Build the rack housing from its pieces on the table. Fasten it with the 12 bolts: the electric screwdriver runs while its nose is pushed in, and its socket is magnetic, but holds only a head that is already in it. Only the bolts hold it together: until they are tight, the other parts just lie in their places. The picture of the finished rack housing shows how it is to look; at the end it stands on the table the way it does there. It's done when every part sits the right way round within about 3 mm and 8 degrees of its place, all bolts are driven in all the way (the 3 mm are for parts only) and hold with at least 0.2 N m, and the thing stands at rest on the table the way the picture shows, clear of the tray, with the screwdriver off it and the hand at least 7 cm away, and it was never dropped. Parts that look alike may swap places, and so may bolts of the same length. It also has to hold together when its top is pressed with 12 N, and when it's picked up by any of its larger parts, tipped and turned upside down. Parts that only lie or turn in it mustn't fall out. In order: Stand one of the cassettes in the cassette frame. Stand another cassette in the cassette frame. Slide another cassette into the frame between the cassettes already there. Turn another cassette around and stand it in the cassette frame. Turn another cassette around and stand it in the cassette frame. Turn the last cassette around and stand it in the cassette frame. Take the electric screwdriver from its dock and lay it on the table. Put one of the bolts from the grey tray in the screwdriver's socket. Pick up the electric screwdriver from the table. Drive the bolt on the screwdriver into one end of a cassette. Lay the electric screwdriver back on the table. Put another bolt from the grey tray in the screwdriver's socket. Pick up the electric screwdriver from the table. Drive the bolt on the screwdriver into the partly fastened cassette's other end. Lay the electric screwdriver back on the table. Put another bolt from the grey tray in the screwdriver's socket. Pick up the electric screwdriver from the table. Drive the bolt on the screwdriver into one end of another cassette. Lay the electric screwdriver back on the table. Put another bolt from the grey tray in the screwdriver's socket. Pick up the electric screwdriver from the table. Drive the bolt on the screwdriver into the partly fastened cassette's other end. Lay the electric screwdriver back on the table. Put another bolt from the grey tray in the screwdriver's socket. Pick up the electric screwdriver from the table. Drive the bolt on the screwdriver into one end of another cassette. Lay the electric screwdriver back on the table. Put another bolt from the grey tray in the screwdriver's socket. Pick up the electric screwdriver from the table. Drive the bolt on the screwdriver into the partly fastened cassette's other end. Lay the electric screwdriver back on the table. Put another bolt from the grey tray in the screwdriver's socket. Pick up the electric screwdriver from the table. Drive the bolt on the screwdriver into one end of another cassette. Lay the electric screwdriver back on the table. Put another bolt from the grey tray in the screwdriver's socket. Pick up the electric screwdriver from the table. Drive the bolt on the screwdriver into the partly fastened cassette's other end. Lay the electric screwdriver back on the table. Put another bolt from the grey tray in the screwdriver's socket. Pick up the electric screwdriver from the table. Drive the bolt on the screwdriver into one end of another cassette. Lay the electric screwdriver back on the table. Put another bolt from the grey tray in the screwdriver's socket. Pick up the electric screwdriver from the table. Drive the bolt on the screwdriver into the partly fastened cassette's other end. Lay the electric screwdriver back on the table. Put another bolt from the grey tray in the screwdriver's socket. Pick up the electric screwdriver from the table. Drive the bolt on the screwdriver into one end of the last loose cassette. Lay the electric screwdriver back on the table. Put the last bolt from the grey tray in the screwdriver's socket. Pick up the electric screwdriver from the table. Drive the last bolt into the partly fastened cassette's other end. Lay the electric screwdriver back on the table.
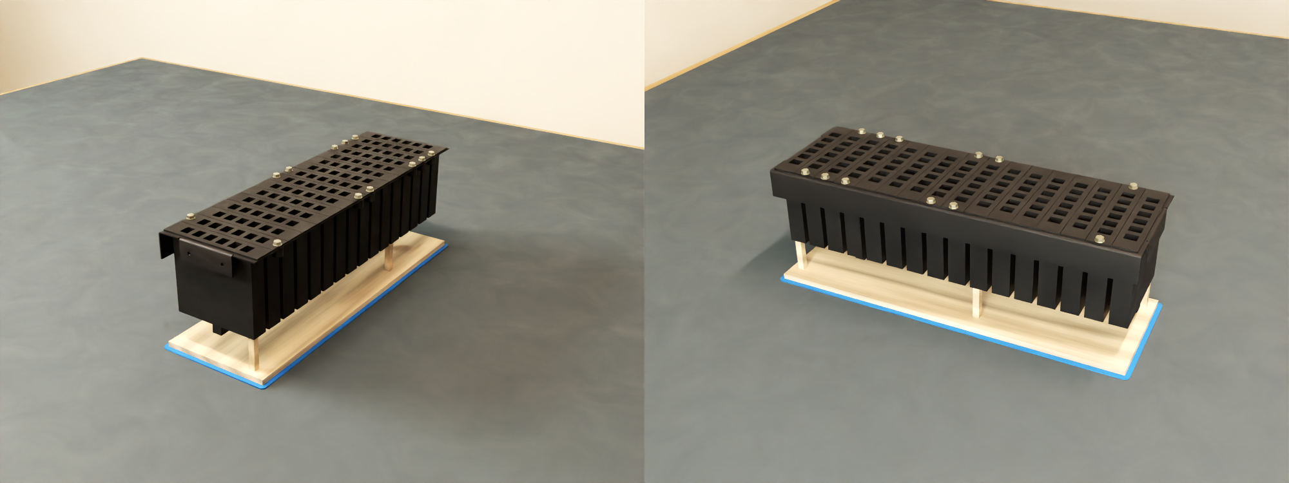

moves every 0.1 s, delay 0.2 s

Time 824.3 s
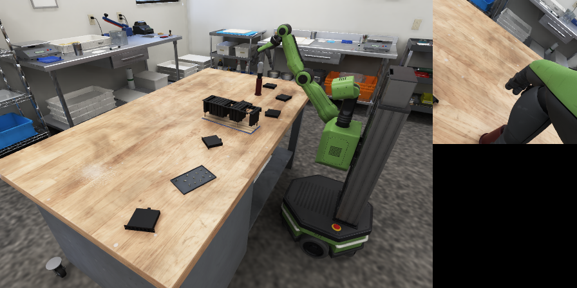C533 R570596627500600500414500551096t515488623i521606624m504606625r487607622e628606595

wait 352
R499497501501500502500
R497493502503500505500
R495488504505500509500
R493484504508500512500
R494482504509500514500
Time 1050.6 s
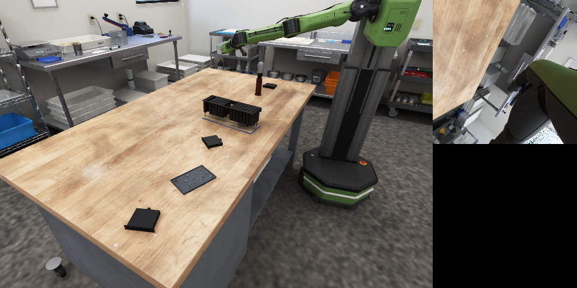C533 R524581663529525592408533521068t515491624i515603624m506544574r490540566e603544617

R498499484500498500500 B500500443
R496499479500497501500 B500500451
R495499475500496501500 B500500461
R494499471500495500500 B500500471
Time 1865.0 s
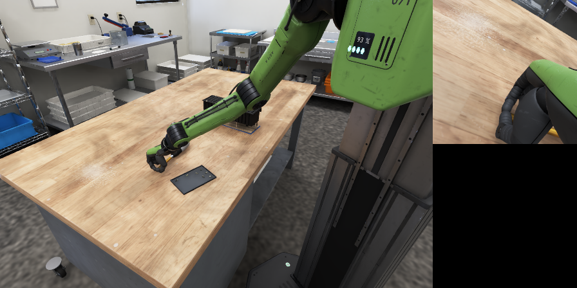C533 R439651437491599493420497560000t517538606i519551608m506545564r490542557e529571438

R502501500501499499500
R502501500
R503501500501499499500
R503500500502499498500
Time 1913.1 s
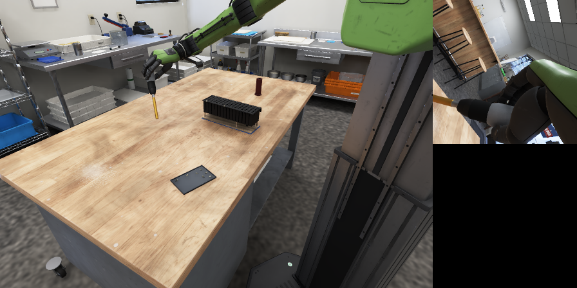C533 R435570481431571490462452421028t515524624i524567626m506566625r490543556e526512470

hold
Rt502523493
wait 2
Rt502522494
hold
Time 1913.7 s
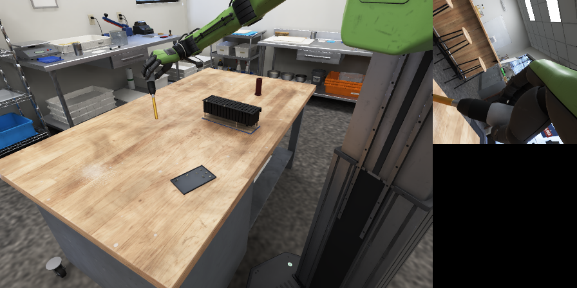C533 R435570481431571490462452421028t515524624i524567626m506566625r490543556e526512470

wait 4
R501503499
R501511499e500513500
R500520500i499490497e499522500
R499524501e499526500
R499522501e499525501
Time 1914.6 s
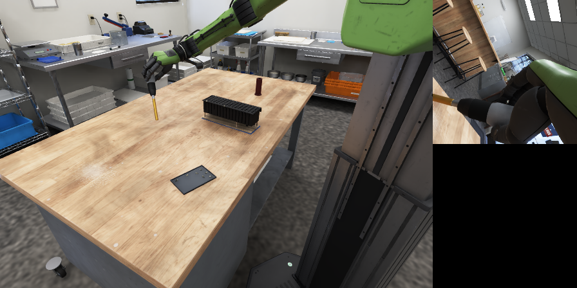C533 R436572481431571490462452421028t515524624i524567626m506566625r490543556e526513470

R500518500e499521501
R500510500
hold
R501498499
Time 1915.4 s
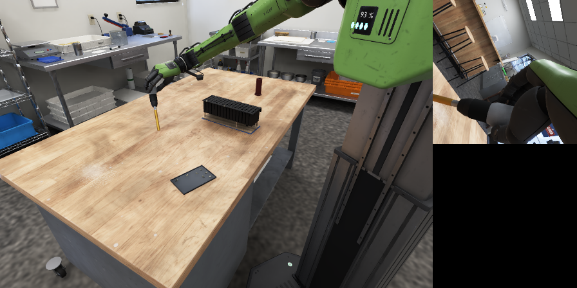C533 R435583481431571490462452421028t515524624i524567625m506566625r490543556e526525470

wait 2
R502504499498502498500
R503511498495505494500
R505519497492509490500m500493498
R506525497490512488500
R507527496488514487500t503522494
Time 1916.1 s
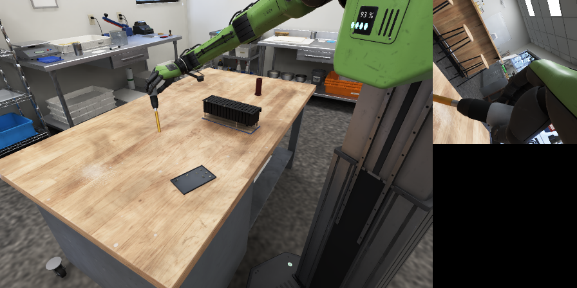C533 R436586481433574490457451424028t515524624i524567625m506566625r490543556e526525470

R508527495488514487500i498490497
R508526494488515487500
R509526495488515488500t503523493
R510525495488515488500
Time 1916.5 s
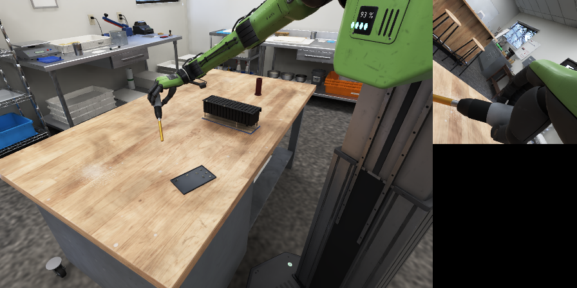C533 R439597479446583488435450443028t516524624i524567625m507566625r490543556e530530469

R511525494488516488500
R511525494488516489500t502522494
R513525494488516490500
R514524495488516490500
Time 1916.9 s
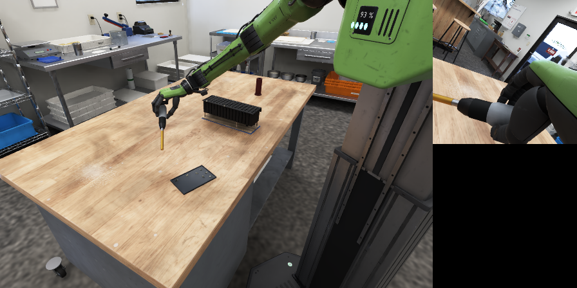C533 R444609476459589483416455470028t516524624i524568625m507566626r490543555e534534468

R514522496488517489500
R513521495488517490500
R513521494489518491500
R514521494489518491500
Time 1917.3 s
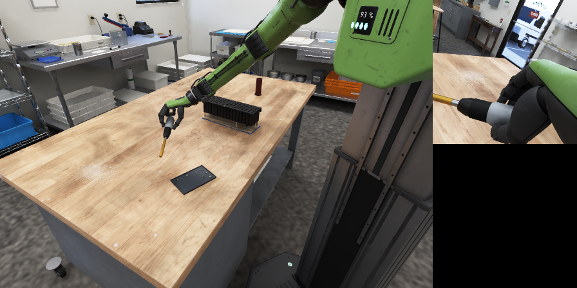C533 R450620474468591475406467499028t516524624i524568625m507566626r490543555e538538467

R515520494489518492500
R515518495490517492500m499492497
R513514495492514494500
R510512496494511496500
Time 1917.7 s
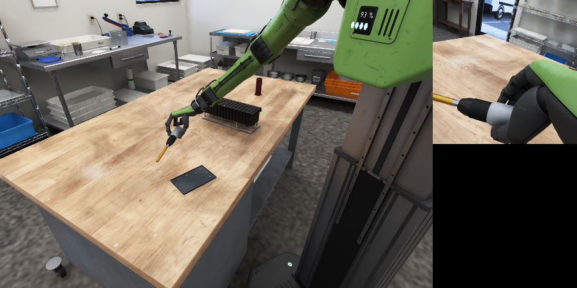C533 R456630471472591468406482529028t516524624i524568625m507566626r490543555e543542465

R508512497496508498500
R504513498498505499500
R501513499500502501500
R500513499501501502500
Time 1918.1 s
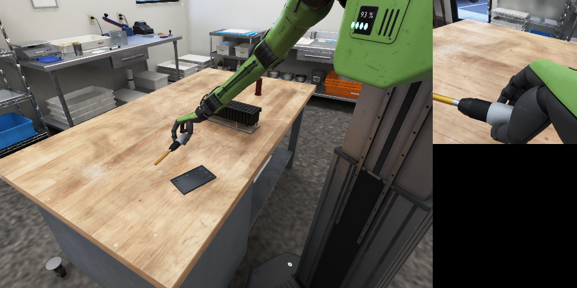C533 R460636469472589464412492547028t516524624i523568625m506566626r490543555e546545463

R501513500
R501512500501501502500
R500511500
R500508499
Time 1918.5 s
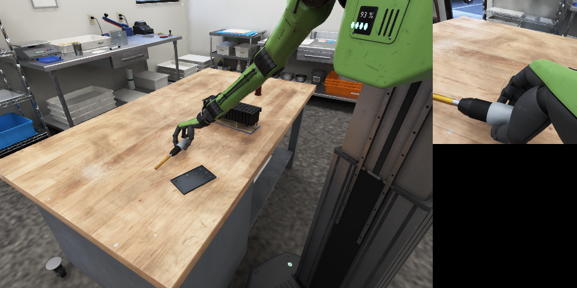C533 R461642469470589465413490549028t516524624i523568625m506566626r490543555e545551458

R500505499500500501500
R500503500t501522494
hold
hold
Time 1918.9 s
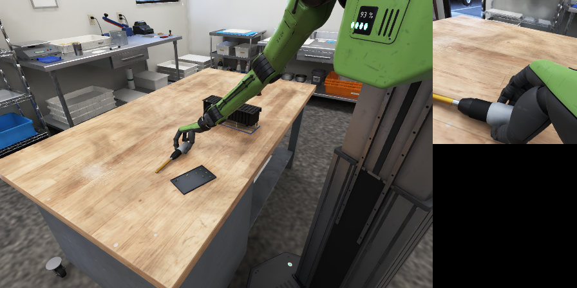C533 R461646469468589466414488550028t516524624i523568625m506566626r490543555e543555454

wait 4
R500500500t501518495i499491498m500494497
Rt500507498i500497499m500498499
Rt500499500i500501500m500501500
R500499500t500498500i500502500m500502500
Rt500497500i500503500m500503500
Rt500497500i500503500m500503500
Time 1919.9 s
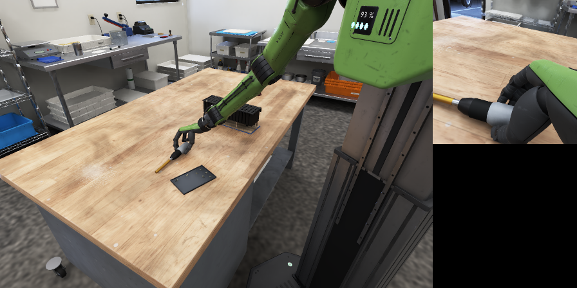C533 R461646469468588466414487550030t515523624i524569625m506567626r490543555e542555453

Rt500498500
hold
Rt500498500i500503500m500505500r500499502
Rr500499505
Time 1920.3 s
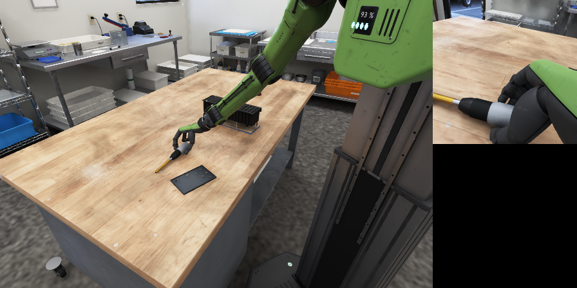C533 R461646469468588466414487550037t515520624i524572626m506571626r490543555e542555453

R500499500r500497506
R500497500t500496500i500504500m500504500r500498506
R500496501t500497500i500503500m500502500r500499505
R500494501500499499500t500496500i500504500m500504500r500500504
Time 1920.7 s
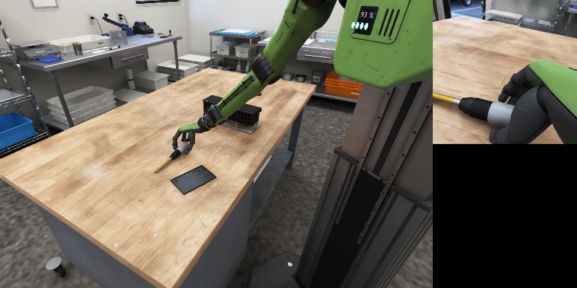C533 R461646469468588466414488550042t515518624i524575626m506575626r490541560e542555454

R500491500i500503500
R500486500499499498500
R500482499498499498500
R500479500498499497500
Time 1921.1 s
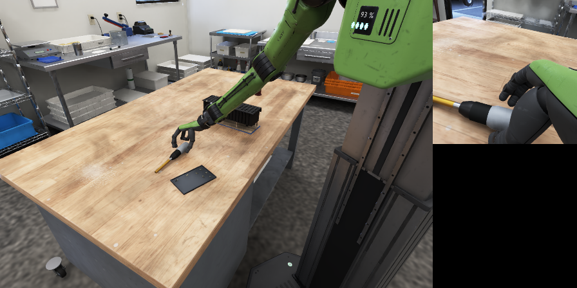C533 R461644469469589466413488549050t515514624i524579626m506580626r490540565e544553456

R500478500499500496500
R500485500
R500494499
hold
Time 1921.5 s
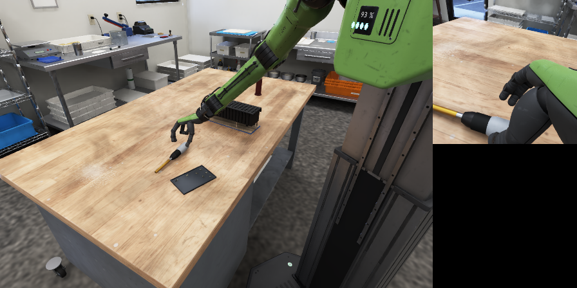C533 R461635469473589464413493548052t515514624i524580626m506580626r490540566e546544464

hold
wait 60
Rt500498500i499503500m500497499
Rt500491501i497510501m499483491
Rt500482500i495519500m499470475
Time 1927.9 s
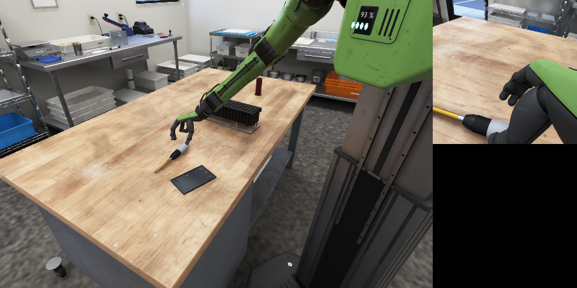C533 R461634469474589464413494548052t515514624i524580626m506580626r490540566e546542466

Rt500478499i494519499m500469459
Rt500483498i494514497m501481464
hold
Rm501498492
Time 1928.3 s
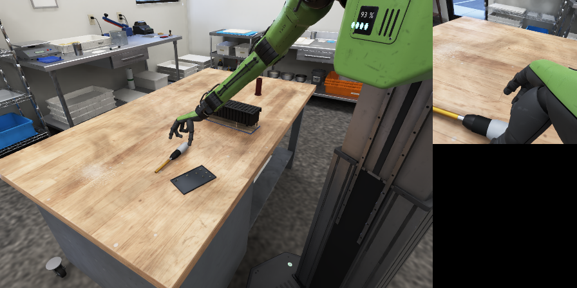C533 R461634469474589464413494548063t515497625i519599626m505549599r490540566e546542466

Rm501500495
Rm500501496
Rm500501497
hold
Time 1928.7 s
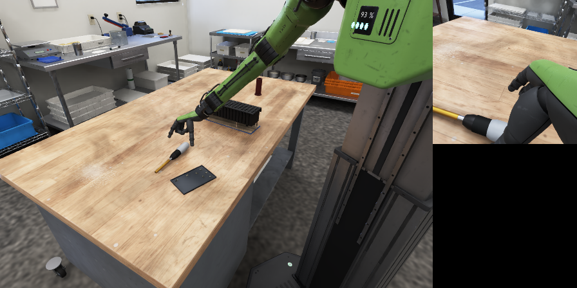C533 R461634469474589464413494548071t515488623i515605624m506543577r490540566e546542466

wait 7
R500496500
R500489500e500489500
R501482500e500483499
R501480499e501481498
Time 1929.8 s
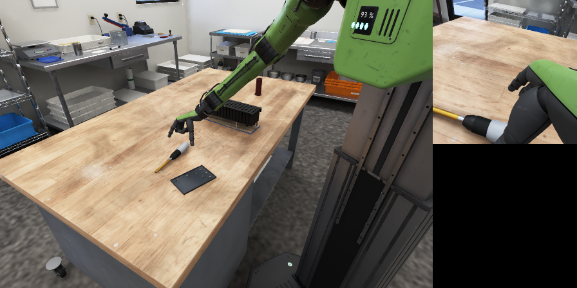C533 R460633469474589464413494548072t515488623i515605624m506544574r490540566e546542466

R501485499
R500492500
R500498500
hold
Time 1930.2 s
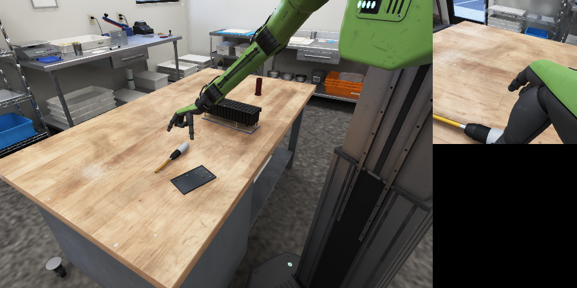C533 R461626469474589464413494548072t515488623i515605624m506544574r490540566e546534466

hold
hold
hold
B500500504
R497499494500499501500 B500500517
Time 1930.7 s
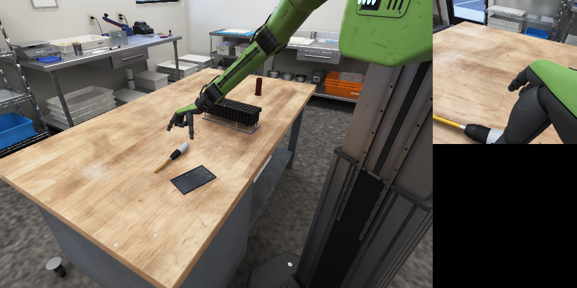C533 R461625469474589464413494548072t515488623i515605624m506544574r490540566e546534465

R490497482500497502500 B500500535
R485496470501496503500 B500500551
R485496466502496503500 B500500559
R491498474501496502500 B500500558
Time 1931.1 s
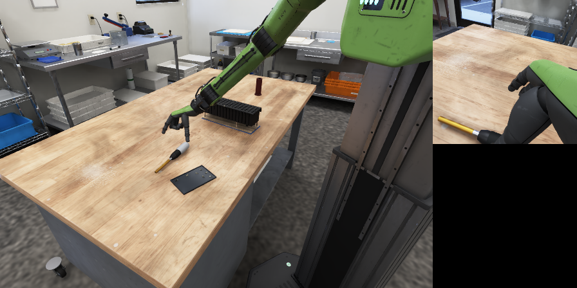C533 R454625460475589462410493542072t515488623i515605624m506544574r490540566e541535463

R497498489500498501500 B500500550
R503500506500500499500 B500500535
R506502523499503498500 B500500517
R507503534499504496500
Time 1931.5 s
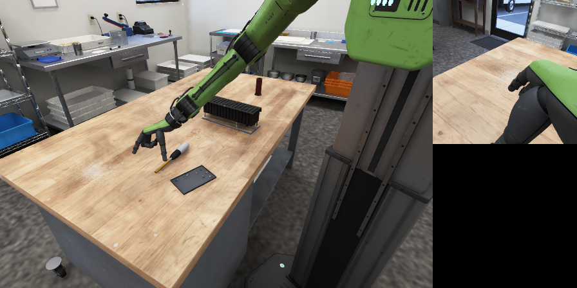C533 R437624425480589458403489522072t515488623i515605624m506544574r490540566e525537451

R507503533499505497500
R505503522500503498500
R503501511500502499500
R501500503
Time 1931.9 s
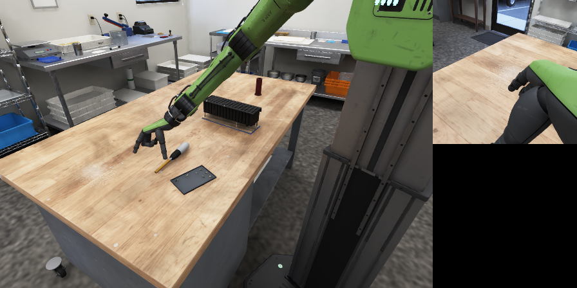C533 R439625432483589458403493524072t515488623i515605624m506544574r490540566e523534452

R500500501
R500500500
hold
hold
